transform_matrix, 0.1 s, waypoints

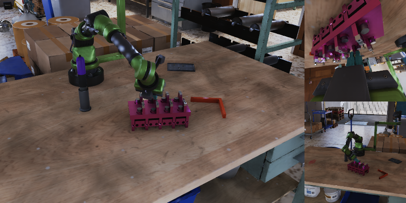R 476 76 115, -48 48 -73, -76 -65 7, 6. Camera 1270 -463 631, -72 49 -49, 55 84 2
matrix: 0.439 -0.758 -0.482 0.476 -0.590 -0.648 0.482 0.076 -0.678 0.073 -0.732 0.115; gripper: 0.006

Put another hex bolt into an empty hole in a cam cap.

matrix: 0.440 -0.757 -0.482 0.476 -0.592 -0.649 0.478 0.076 -0.675 0.075 -0.734 0.111; gripper: 0.000
